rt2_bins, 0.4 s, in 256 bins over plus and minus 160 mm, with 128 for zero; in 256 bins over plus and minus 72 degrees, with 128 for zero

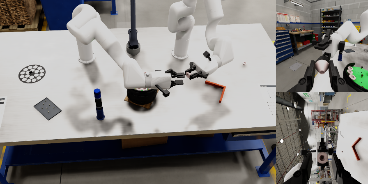R 584 191 300, -1 100 0, 0 0 -100, 44. L 548 261 298, 47 -88 0, -88 -47 0, 31. Camera 1558 -116 1337, -65 7 -75, 8 100 2

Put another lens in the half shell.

0 126 133 128 128 128 128 129 128 128 128 128 128 128 213
